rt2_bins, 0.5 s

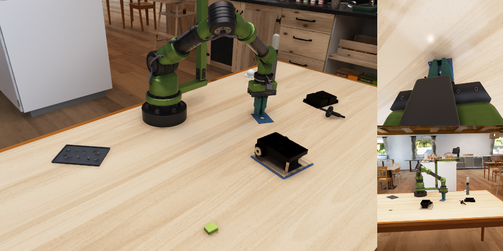R 226 286 15, -1 1 -100, 49 87 0, 10. Camera 875 -647 553, -66 58 -48, 66 75 0

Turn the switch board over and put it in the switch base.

0 128 128 135 128 128 128 235
